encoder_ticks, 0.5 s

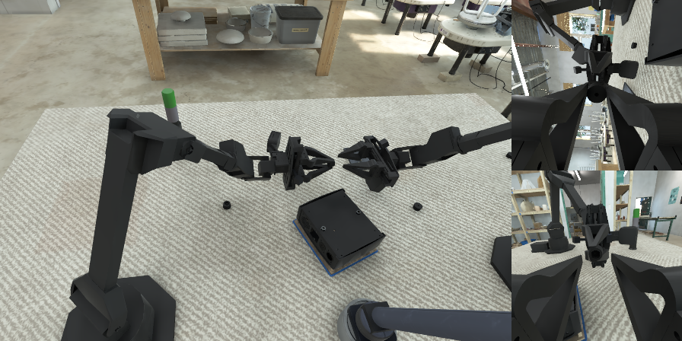R joints 38 25 119 122 69 -149, 342 -48 136, -1 100 1, 100 1 -1, 35. L joints 44 29 111 126 64 -58, 340 -5 137, -1 -100 1, 0 -1 -100, 21. Camera -121 261 625, 67 -13 -73, -14 -99 5
2475,2329,3401,3433,2838,348,35,2547,2375,3309,3483,2778,1386,21

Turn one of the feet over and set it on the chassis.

2502,2329,3388,3463,2809,342,32,2547,2375,3309,3483,2778,1386,16
